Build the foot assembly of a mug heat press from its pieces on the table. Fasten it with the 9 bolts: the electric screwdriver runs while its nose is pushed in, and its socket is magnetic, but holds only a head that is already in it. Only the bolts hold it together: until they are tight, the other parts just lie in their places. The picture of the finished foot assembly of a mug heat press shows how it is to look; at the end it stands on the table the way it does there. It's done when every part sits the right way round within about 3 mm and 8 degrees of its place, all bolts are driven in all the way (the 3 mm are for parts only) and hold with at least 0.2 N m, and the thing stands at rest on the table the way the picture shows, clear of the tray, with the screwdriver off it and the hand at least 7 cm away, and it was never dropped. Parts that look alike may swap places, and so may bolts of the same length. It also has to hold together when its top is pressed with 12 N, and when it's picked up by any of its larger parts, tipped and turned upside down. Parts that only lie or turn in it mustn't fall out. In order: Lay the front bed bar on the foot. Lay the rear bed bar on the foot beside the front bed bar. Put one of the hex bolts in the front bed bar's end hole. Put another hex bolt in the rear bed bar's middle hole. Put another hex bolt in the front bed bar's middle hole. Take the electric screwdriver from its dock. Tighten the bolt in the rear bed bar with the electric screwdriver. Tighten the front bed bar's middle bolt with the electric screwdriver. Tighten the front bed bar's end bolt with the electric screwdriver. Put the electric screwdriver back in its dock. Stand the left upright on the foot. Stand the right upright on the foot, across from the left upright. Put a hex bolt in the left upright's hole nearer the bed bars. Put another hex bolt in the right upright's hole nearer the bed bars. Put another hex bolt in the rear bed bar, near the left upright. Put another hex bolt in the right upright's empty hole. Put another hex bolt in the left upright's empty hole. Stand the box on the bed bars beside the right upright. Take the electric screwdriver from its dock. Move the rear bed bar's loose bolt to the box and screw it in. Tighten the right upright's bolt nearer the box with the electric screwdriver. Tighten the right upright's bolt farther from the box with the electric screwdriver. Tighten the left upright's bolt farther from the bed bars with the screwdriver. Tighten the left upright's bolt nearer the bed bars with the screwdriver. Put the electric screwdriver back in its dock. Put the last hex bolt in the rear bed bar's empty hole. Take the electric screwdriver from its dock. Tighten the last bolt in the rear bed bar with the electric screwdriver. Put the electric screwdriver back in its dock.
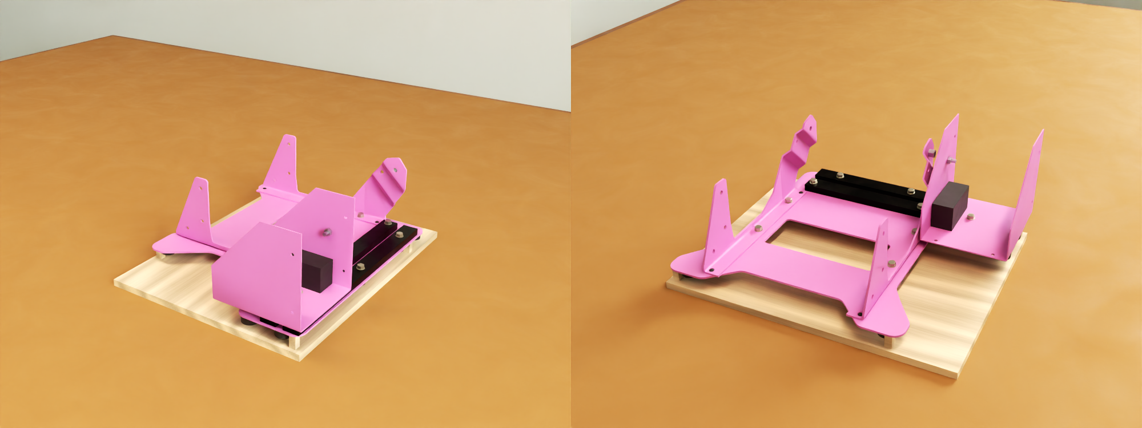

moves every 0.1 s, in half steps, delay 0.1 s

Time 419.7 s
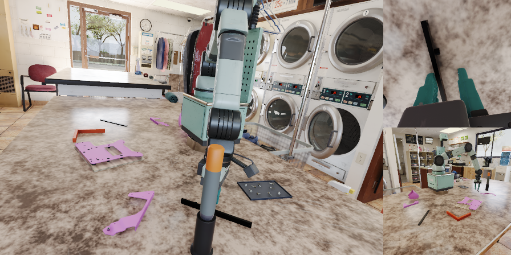C517 R525590374500600500539500592032e528461416

R502498508
R502498508
R502498508
R504498507
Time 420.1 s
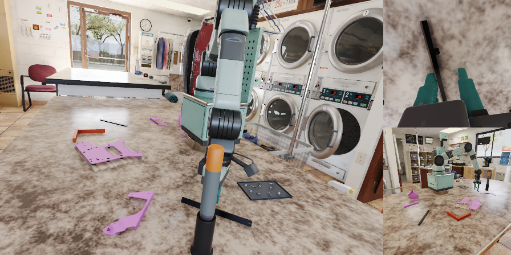C517 R526590375500600500539500592032e528461417

R504498509
R504496507
R503496505
R507490494
